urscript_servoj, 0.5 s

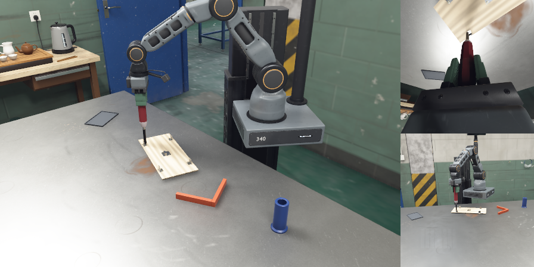R joints 91 29 94 0 57 2, 47 -487 963, 0 -1 -100, 100 -6 0, 28. Torso joints 480. Base. Camera 1313 -375 1477, -88 8 -47, 9 100 -2
servoj([1.5952, 0.5033, 1.6353, -0.0015, 0.9883, 0.0367])
rq_move(178)
set_torso([0.480])
set_base([0.000, 0.000, 0.0000])

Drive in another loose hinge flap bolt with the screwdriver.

servoj([1.5889, 0.5024, 1.6425, -0.0087, 0.9913, 0.0459])
rq_move(255)
